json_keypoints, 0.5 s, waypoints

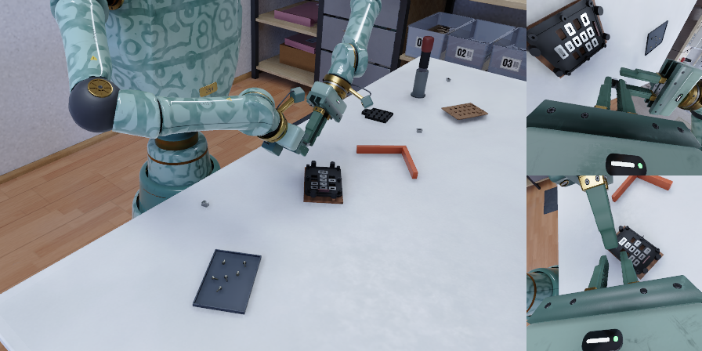R 430 12 871, 0 71 -71, 100 0 0, 22. L 431 49 880, 0 -70 -71, 1 -71 70, 11. Base. Camera 1016 -773 1446, -55 62 -55, 75 66 0
{"right": {"points": [430.5, -73.0, 955.3, 409.3, 12.0, 870.7, 451.4, 12.0, 870.6]}, "left": {"points": [431.0, 134.0, 965.3, 431.6, 38.3, 891.3, 431.4, 60.6, 869.1]}, "base": [0.0, 0.0, 0.000]}

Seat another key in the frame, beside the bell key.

{"right": {"points": [422.3, -149.8, 978.7, 401.5, -77.8, 882.7, 443.6, -77.9, 882.7]}, "left": {"points": [427.8, 113.8, 973.1, 438.4, 40.6, 877.6, 433.1, 63.3, 863.5]}, "base": [0.0, 0.2, 0.000]}
